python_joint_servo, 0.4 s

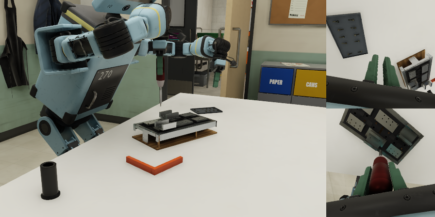R joints 128 29 -74 119 -74 100 73, 385 -78 267, -1 7 -100, 33 -94 -7, 34. L joints 105 65 -69 96 -78 88 56, 513 341 155, -1 -35 -94, 42 -85 32, 12. Torso joints 371. Base. Camera 851 -1163 422, -37 89 -25, 92 39 2
right.servo_j([2.227, 0.515, -1.290, 2.079, -1.287, 1.737, 1.271])
right.gripper.move(0.034)
left.servo_j([1.830, 1.129, -1.206, 1.679, -1.353, 1.532, 0.969])
left.gripper.move(0.012)
torso.move(0.371)
base.move(0.000, 0.000, 0.000)

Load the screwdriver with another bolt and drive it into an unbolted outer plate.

right.servo_j([2.168, 0.533, -1.361, 2.162, -1.364, 1.730, 1.307])
right.gripper.move(0.000)
left.servo_j([1.794, 1.169, -1.227, 1.764, -1.433, 1.518, 0.711])
torso.move(0.374)
